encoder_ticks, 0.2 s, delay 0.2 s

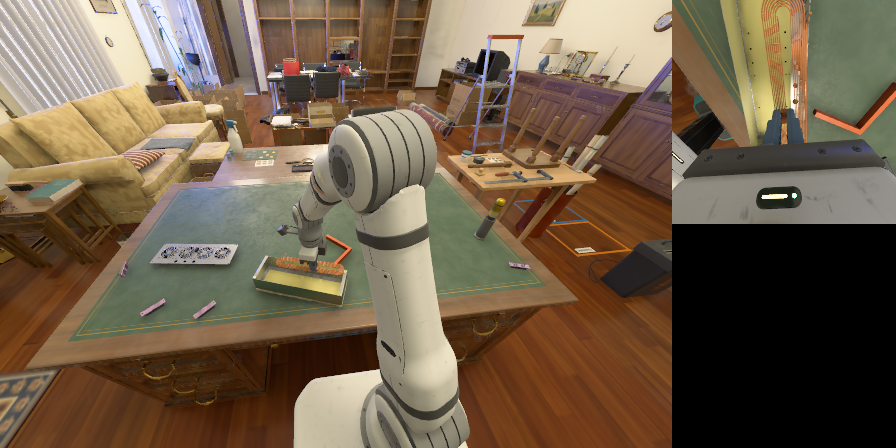R joints -21 22 119 -1 39 127, 481 157 107, 1 0 -100, 96 -28 1, 7. Torso joints 430. Base. Camera 7 140 709, 74 -9 -66, -12 -99 0
1813,2303,3400,2040,2488,3494,7,430,0,0,2048

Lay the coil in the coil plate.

1749,2339,3425,2043,2428,3588,0,430,0,0,2048
